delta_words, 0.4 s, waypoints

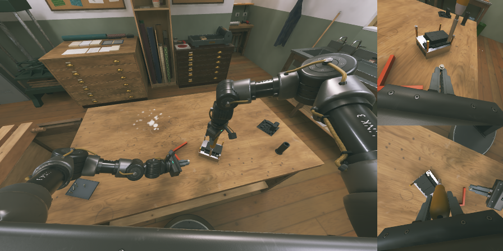R 131 541 378, -1 100 1, -69 0 -72, 34. L -11 693 325, 77 51 38, 45 0 -89, 4. Base. Camera 802, 0 75 66, 100 0 0

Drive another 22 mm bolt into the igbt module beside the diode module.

R left 93 up 39 near 32 tipaway 0 close 34 L right 0 tipaway 0 close 4 B500500500
